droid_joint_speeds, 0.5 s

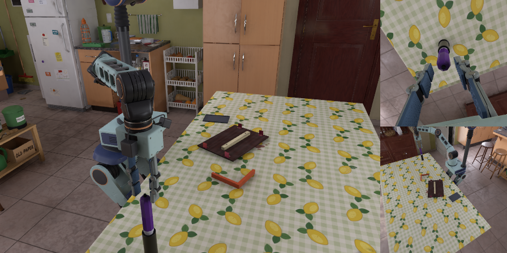R joints 80 54 56 49 136 -93 58, 352 -547 250, -1 -1 -100, 99 -16 -1, 46. Torso joints 279. Base. Camera 677 -1083 726, -31 85 -43, 94 33 -3

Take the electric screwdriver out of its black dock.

[0.12, 0.12, 0.02, 0.33, -0.10, 0.31, 0.13, 0.67, 0.001, 0.000, 0.000, 0.000]
